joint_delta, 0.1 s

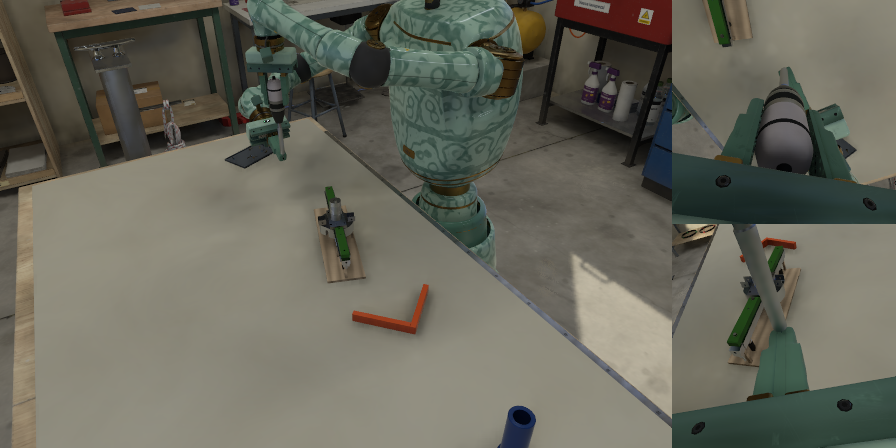R joints 66 42 -65 94 -72 58 -83, 523 -50 152, 0 93 -37, 100 0 0, 0. L joints 113 -1 -78 66 -135 134 71, 522 -39 310, 0 0 -100, 78 -62 0, 36. Torso joints 254. Base. Camera 908 1126 779, -34 -75 -57, -90 44 -5

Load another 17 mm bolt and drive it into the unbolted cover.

R500500500500500500500500 L500501501502500500501465 B500500500
